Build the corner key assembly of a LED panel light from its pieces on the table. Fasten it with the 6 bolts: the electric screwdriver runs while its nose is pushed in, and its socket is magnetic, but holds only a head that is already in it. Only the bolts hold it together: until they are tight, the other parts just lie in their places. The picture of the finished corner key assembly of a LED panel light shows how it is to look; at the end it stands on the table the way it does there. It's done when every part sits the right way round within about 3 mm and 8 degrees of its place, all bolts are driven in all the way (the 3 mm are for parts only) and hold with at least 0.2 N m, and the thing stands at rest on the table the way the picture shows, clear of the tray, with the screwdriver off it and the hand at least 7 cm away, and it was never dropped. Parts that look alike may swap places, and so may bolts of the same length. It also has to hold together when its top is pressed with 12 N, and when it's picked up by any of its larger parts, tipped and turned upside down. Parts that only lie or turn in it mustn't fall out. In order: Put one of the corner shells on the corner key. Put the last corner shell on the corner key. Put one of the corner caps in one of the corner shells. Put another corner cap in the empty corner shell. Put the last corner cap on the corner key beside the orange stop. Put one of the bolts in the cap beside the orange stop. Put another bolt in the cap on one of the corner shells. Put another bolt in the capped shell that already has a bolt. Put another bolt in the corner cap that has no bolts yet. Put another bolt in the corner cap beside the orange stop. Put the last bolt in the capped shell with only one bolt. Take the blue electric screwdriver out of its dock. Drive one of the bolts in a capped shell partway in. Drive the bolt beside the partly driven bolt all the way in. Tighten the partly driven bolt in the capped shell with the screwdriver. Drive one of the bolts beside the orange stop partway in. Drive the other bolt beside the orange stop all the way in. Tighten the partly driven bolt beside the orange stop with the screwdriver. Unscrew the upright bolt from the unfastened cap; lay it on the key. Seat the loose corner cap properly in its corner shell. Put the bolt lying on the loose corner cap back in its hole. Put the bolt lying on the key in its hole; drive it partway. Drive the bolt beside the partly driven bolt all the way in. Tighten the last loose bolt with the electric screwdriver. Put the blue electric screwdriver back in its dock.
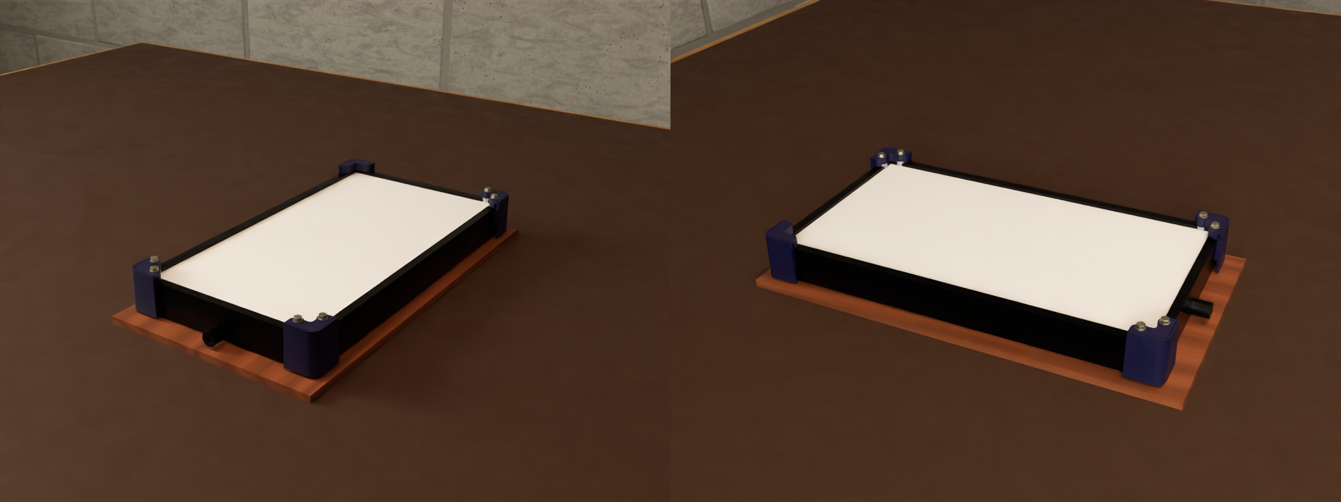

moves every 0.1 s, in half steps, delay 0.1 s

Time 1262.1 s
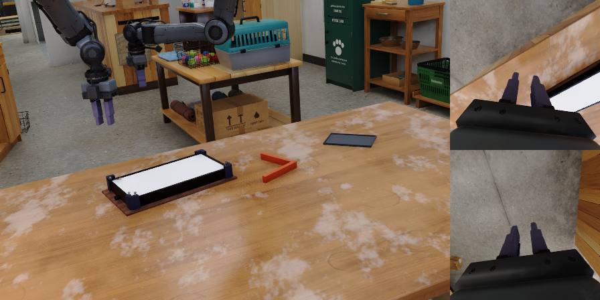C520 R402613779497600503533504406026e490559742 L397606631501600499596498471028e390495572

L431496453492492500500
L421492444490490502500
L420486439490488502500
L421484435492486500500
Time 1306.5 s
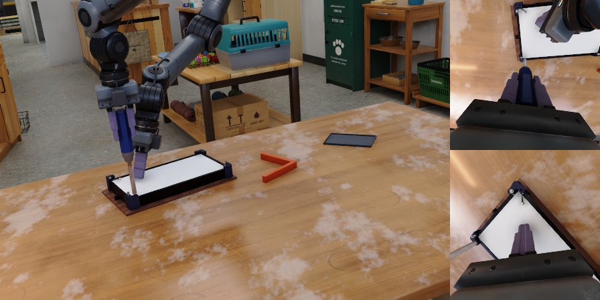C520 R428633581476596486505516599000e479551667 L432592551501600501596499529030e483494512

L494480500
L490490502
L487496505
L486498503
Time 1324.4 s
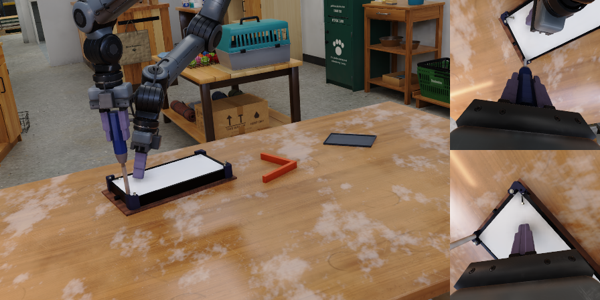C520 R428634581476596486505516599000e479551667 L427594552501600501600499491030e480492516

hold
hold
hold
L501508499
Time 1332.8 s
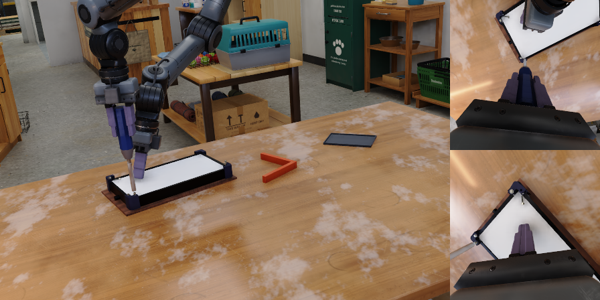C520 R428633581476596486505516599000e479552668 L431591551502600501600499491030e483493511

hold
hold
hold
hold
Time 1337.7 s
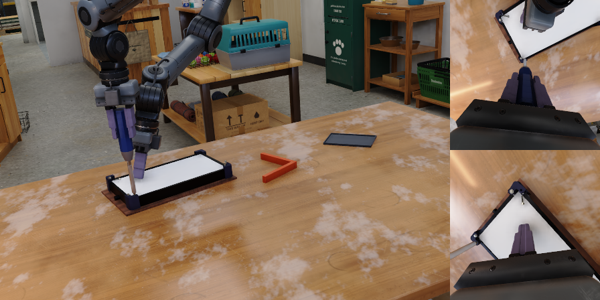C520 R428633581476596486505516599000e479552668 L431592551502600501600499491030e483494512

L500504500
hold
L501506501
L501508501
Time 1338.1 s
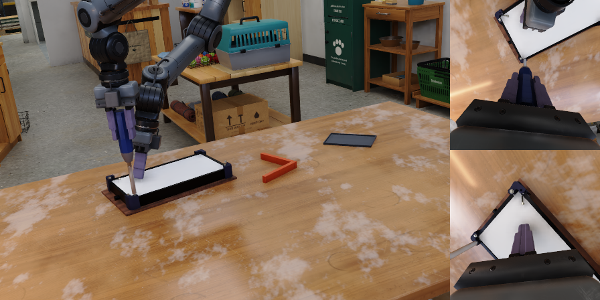C520 R428633581476596486505516599000e479552668 L431593551502600501600498491030e483494512

hold
L503508500
hold
hold
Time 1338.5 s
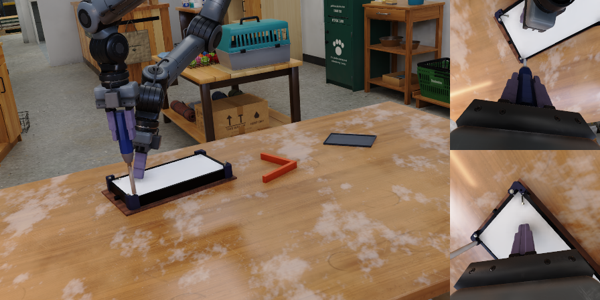C520 R428633581476596486505516599000e479552668 L431593551502600501600498491030e483494512

L500508500
hold
hold
L503508500
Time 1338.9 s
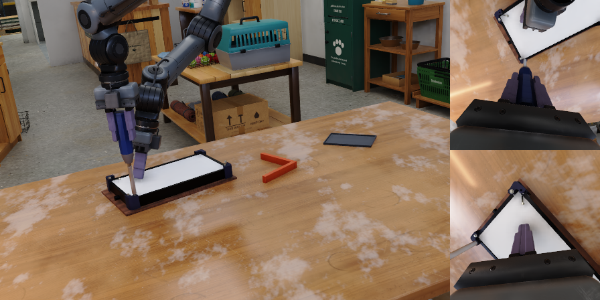C520 R428633581476596486505516599000e479552668 L431594551502600501600498491030e483495512

hold
hold
L501508501
L501510501
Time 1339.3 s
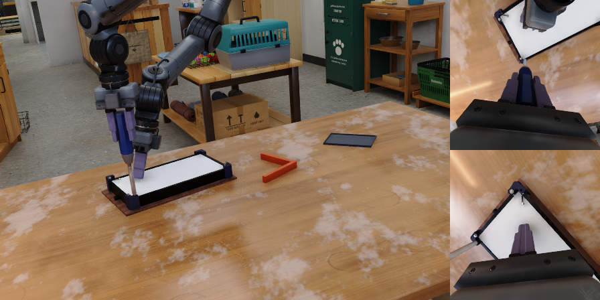C520 R428633581476596486505516599000e479552668 L431594551502600501600498491030e483495512

hold
L503508500
hold
hold
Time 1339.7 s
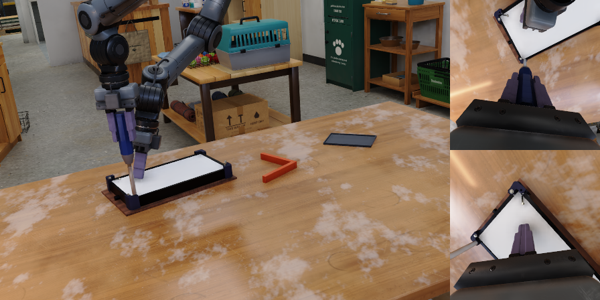C520 R428633581476596486505516599000e479552668 L431594551502600501600498491030e483495512

L501510501
hold
hold
L503510500
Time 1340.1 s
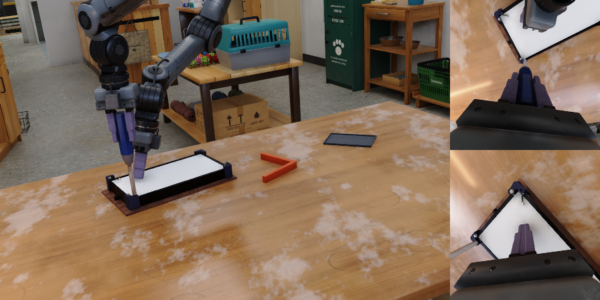C520 R428633581476596486505516599000e479552668 L431594551502600501600498491030e483495512

hold
hold
hold
L503510500
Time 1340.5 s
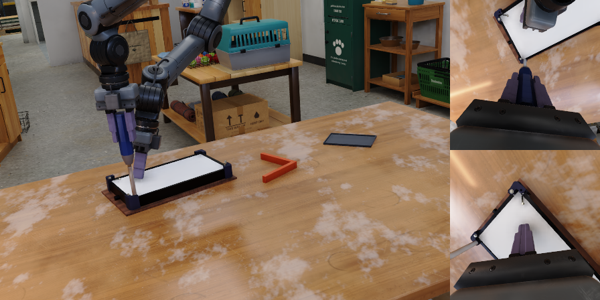C520 R428633581476596486505516599000e479552668 L431594551502600501600498491030e483495512

hold
L503512500
hold
L503510500
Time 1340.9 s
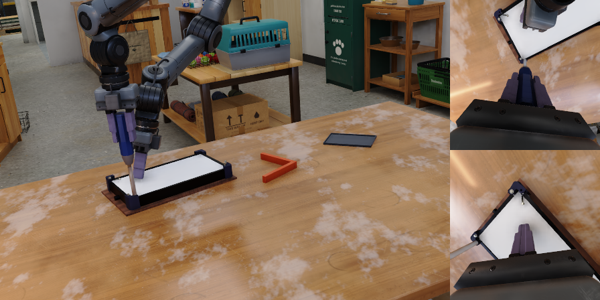C520 R428633581476596486505516599000e479552668 L431594551502600501600498491030e483495512

hold
hold
L501510501
hold
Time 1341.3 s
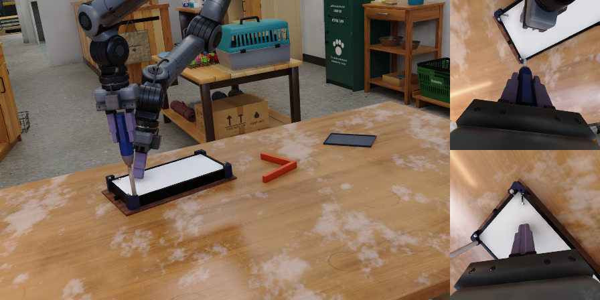C520 R428633581476596486505516599000e479552668 L431595551502600501600498491030e483495512

hold
L503512500
L503510500
hold
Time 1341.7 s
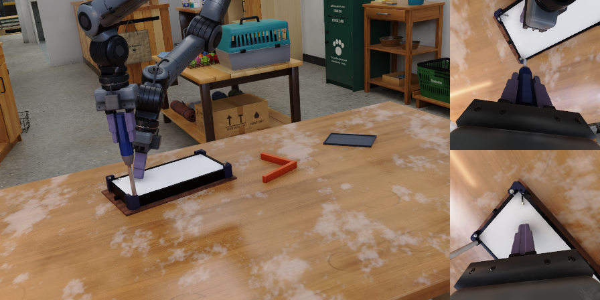C520 R428633581476596486505516599000e479552668 L431595551502600501600498491030e483495512

hold
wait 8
Le508524500
hold
L503512500
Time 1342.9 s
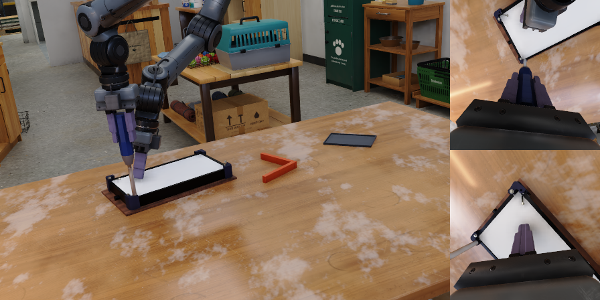C520 R428633581476596486505516599000e479551667 L431595551502600501600498491030e484497512

hold
hold
hold
hold
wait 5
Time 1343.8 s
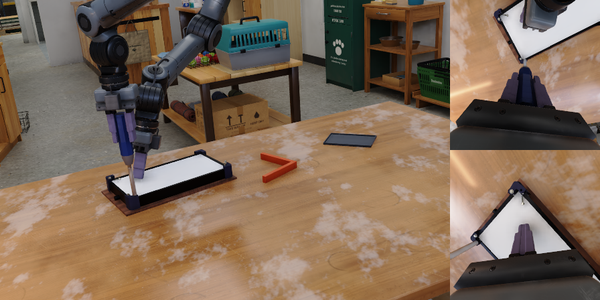C520 R428633581476596486505516599000e479551667 L431595551502600501600498491030e484497512

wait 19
L504504501
L503496503
L503488503
L504482501e497482494
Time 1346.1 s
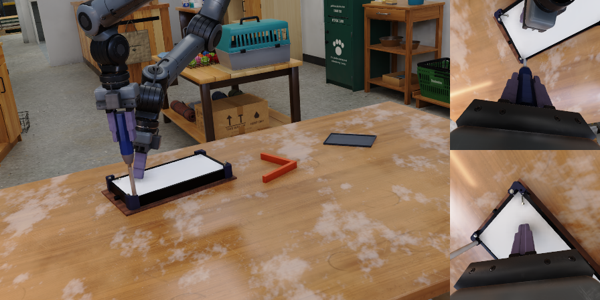C520 R428633581476596486505516599000e479551667 L431593551501600500600499491030e484497512

L503478500
L499484499e496480499
hold
hold
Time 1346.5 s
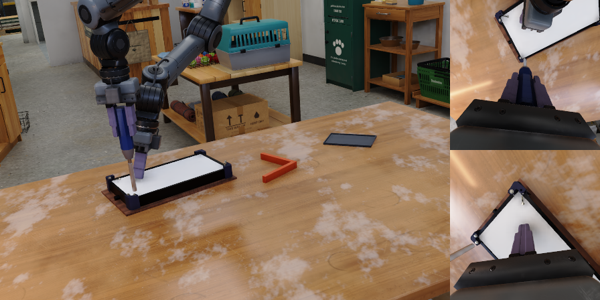C520 R428633581476596485505516599000e479552668 L432591551502600501600499491030e484493511

L500500500
hold
hold
hold
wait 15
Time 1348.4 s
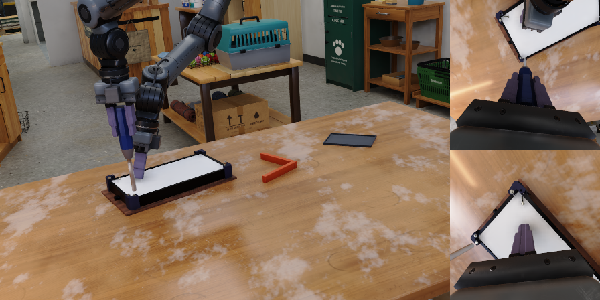C520 R428633581476596485505516599000e479551667 L432591551502600501600499491030e484493511

hold
hold
hold
hold
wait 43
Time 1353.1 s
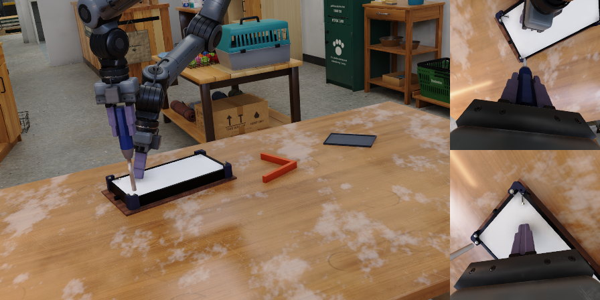C520 R428633580476596485505516599000e479551667 L432591551502600501600499491030e484493511

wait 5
L500496500
L500488500
L500478500
L504472501500502500500
L514472505500504500500e501468490
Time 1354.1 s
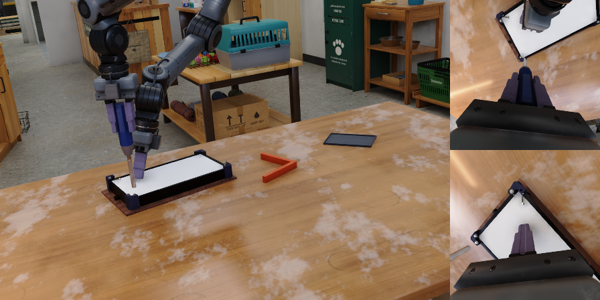C520 R428633580476596485505516599000e479551667 L432587551501600501599499490030e484491510

L534480511500508500500
R501500501 L551486513500512500500e515480478
R501484501500498500500 L560494513501514499500
R506468503500494500500 L561500514501516499500
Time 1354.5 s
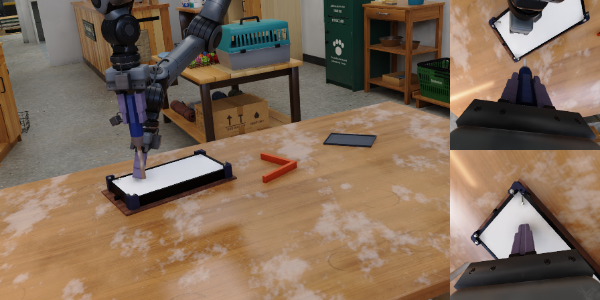C520 R428632581476596485505516599000e479552668 L442584554501600501598499482030e487486506

R513464507499482501500 L561502514500516500500
R523472511497472506500 L563498516500514500500
R527482515497466506500 L564498520501514499500
R530488515497464506500 L563500524501516499500
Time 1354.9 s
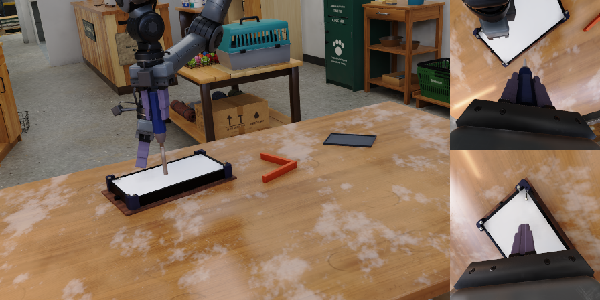C520 R432626582476595480489517598000e480553674 L454584557501600501596499472030e490487502

R529488514497464506500e504502542 L560498530499516499500
R530490515497464506500 L556496531499516499500e494494506
R533490515496464504500e499498541 L553496534501516499500e486480512
R534492513496464504500 L552496536501516499500
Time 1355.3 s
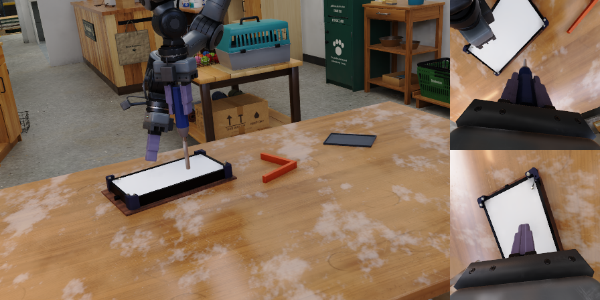C520 R440623586479593471458518589000e480552686 L468584564502600501591499459030e490486502

R536496515496464504500 L549498539500516500500
R536494515497462506500 L545496543500516500500e475502526
R533496515497462506500e494492533 L543498547500516500500
R534496513496464504500 L541498550500516500500
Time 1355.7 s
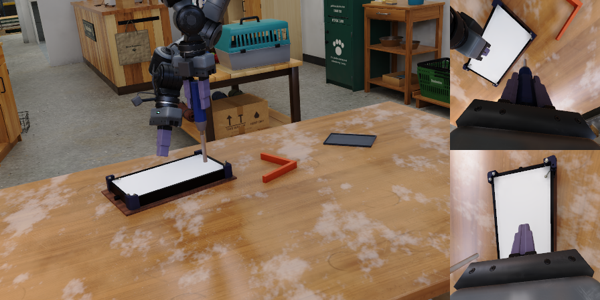C520 R448622590484592463434518573000e479552694 L479583573502600501585499448030e485486508

R536498515496464502500 L539502552500514500500e464504549
R537502519497462503500 L538506547500514500500e460494556
R537502516496462504500 L531508540500512500500
R537504516494464503500 L525514529501508499500
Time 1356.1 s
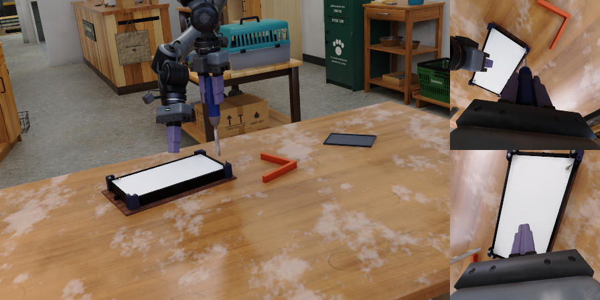C520 R456622594493590458416517551000e477551701 L486585584502600500579499439030e477487519

R534514516496466502500 L516518518501506499500
R529526514496470502500 L506520508
R517538508497482500500 L500514503
R506540503500492500500 L500508500
